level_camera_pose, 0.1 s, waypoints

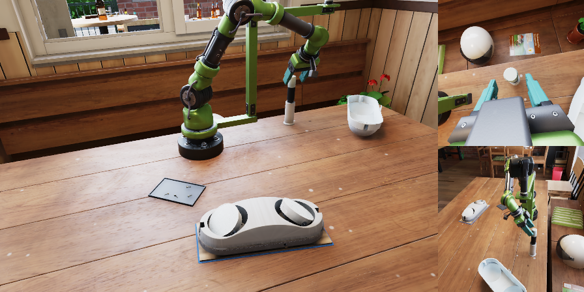R 281 354 1157, -18 81 55, 95 0 30, 62. Camera 556, -2 49 87, 100 5 0
R570589539482581555595500530062

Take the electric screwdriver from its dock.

R569596546483582555597503526062
